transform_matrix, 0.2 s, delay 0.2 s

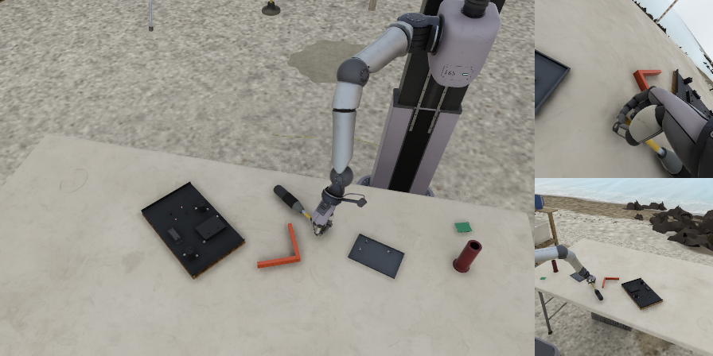R 552 -337 11, -1 15 -99, 77 -63 -10, 0, tips 15 34 90, 16 46 91, 6 37 57, -8 35 51. Base. Camera 1308 -362 1125, -64 -13 -76, -19 98 -1
matrix: 0.638 0.770 -0.007 0.552 0.762 -0.630 0.148 -0.337 0.109 -0.100 -0.989 0.011; gripper: 0.000; thumb: 0.015 0.034 0.090; index: 0.016 0.046 0.091; middle: 0.006 0.037 0.057; ring: -0.008 0.035 0.051
base: 0.000 0.000 0.000

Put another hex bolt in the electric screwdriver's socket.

matrix: 0.604 0.763 0.230 0.557 0.787 -0.616 -0.025 -0.342 0.122 0.196 -0.973 0.010; thumb: 0.015 0.036 0.089; index: 0.016 0.044 0.090
